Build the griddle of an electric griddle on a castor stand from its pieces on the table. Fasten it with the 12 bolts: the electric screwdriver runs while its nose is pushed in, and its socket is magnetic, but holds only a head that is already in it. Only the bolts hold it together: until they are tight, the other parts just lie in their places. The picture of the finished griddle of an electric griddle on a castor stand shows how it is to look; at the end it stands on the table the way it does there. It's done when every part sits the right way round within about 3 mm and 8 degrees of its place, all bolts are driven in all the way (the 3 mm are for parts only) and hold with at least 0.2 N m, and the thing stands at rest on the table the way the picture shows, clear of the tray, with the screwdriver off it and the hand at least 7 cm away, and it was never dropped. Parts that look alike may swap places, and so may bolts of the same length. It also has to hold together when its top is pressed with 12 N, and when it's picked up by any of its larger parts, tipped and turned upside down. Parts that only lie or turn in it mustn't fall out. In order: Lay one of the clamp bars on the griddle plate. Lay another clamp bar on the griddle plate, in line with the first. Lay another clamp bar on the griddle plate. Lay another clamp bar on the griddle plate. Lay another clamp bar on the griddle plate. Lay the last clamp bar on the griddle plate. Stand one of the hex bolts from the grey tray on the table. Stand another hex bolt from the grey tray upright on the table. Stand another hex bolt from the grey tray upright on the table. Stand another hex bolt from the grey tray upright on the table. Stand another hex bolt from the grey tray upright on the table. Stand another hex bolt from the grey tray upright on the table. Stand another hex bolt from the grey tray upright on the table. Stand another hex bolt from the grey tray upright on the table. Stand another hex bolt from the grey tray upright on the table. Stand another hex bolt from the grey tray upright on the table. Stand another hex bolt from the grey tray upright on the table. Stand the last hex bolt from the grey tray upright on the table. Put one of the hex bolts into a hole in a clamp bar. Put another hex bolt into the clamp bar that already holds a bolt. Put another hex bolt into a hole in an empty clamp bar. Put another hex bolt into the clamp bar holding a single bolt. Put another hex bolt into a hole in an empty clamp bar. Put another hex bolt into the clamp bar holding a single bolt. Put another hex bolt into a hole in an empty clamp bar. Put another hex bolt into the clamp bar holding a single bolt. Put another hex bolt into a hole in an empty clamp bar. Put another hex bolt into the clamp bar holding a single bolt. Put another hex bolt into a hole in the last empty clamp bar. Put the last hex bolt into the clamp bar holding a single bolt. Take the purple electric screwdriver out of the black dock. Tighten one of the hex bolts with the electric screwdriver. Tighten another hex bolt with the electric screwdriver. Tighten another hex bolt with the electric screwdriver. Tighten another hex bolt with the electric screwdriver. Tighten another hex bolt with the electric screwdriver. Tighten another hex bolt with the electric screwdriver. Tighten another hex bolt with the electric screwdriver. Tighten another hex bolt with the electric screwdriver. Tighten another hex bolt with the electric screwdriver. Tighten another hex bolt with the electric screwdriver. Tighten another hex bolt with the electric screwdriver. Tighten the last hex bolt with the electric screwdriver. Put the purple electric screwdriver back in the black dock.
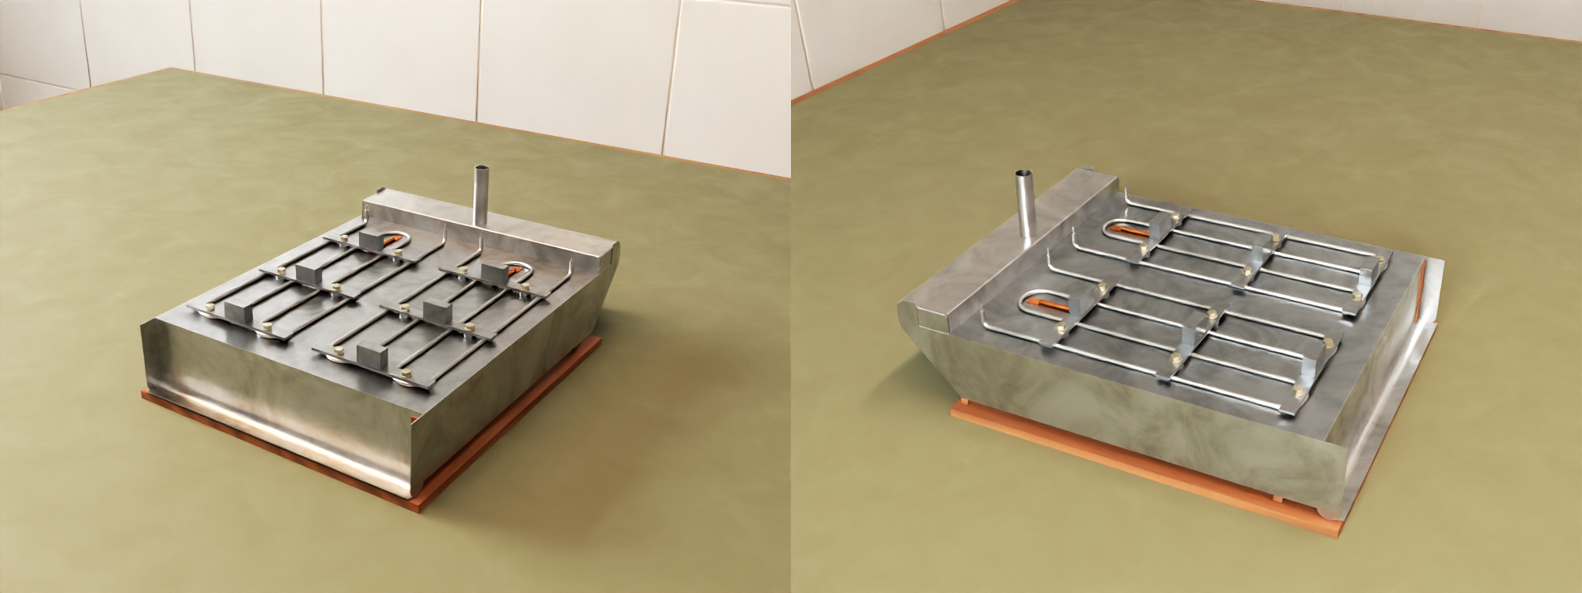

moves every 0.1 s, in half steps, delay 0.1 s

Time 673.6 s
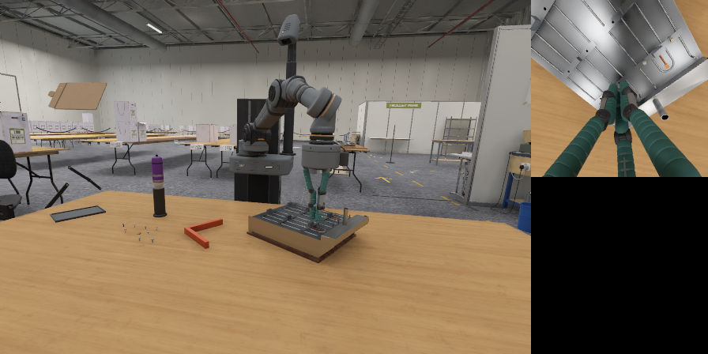C511 R538560421501600500566500575006e515473474

R498506506
R499508502
R500508500
R500508500
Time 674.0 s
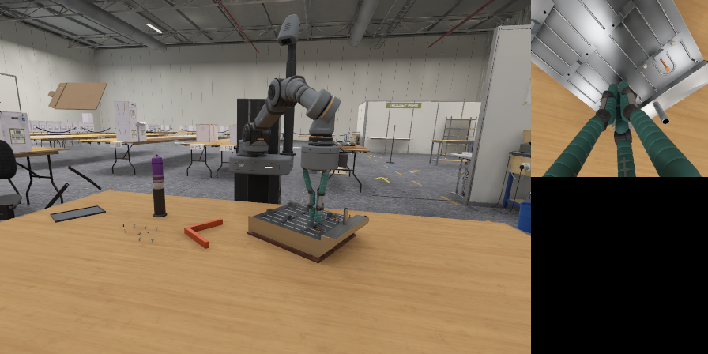C511 R537562422500600500566500575006e514473474

hold
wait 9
R500502500
R500506500
R500510500
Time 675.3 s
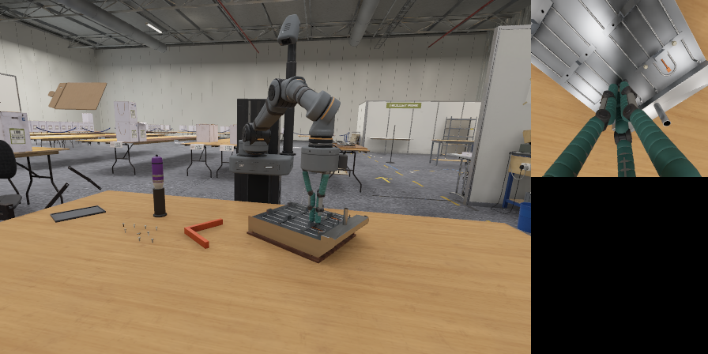C511 R537563422500600500566500575006e514473474

R500510500e502514501
R500506500
R500500500
hold
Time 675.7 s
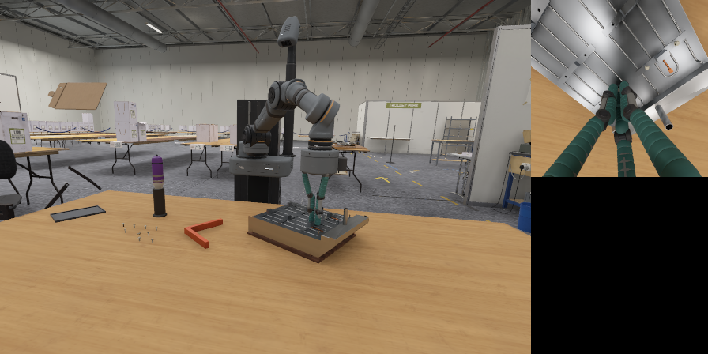C511 R537564422501600500566500575006e515475474

hold
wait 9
R500502500502500501500
R500504500503500502500
hold
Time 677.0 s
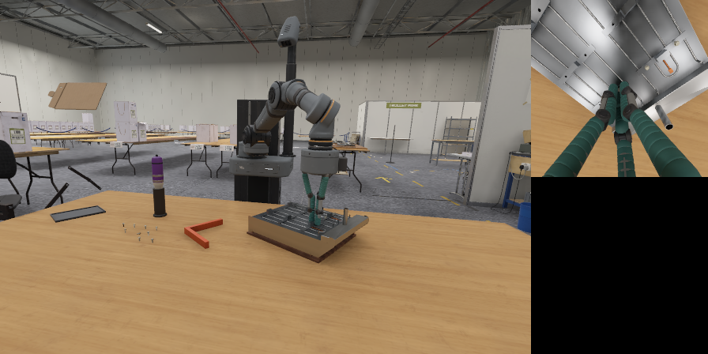C511 R537564422500600501566499575006e515476473

R501504498
hold
hold
R502504501
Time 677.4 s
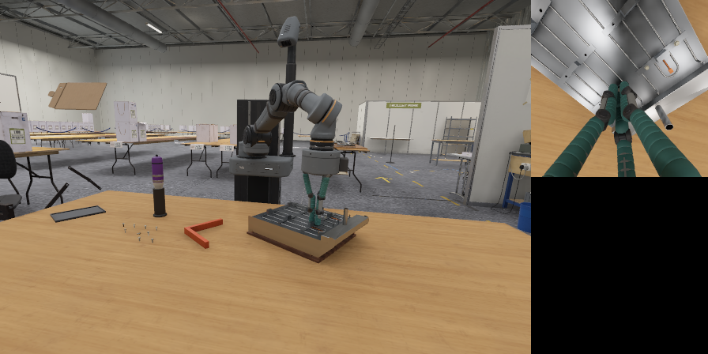C511 R537564422499600502566499575006e516477473

hold
hold
R500504503
R499504502
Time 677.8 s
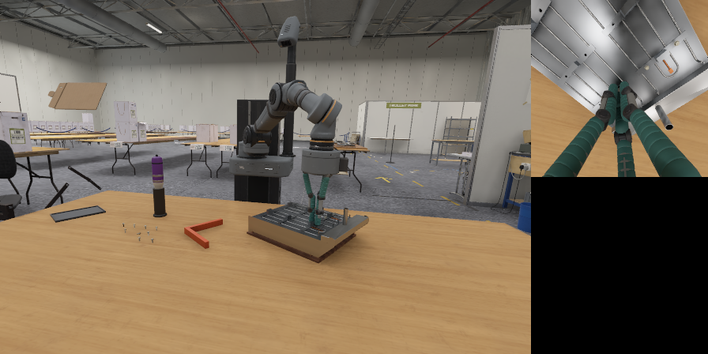C511 R537564422499600501566500575006e515476474

hold
hold
R498504499
R500504500
hold
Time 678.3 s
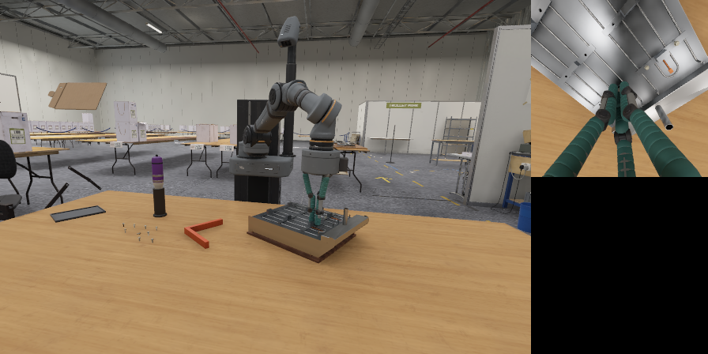C511 R537564422500600501566499575006e515476473

R500502500
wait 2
R500500500500500500515
R500500500500500500506
hold
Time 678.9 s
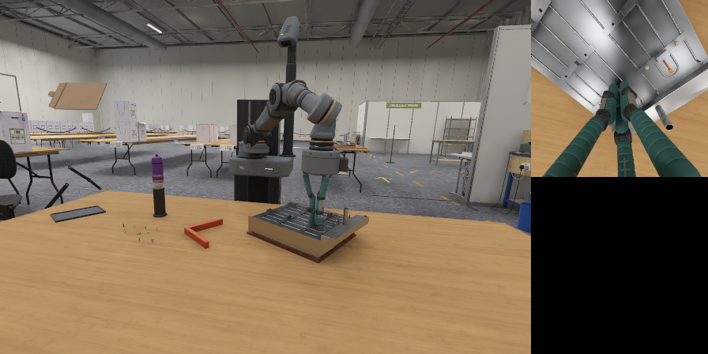C511 R537564422499600502566499575011e515476473

hold
R500500500
R500494500
R500488500500500500522
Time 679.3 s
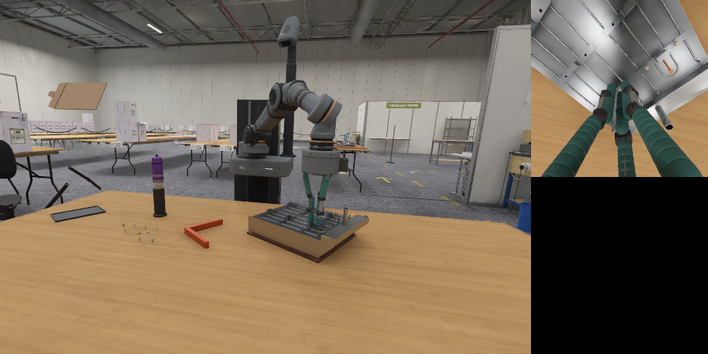C511 R537564422499600501566499575012e515476473

R498482499
R498480499
R499482502
R500486500
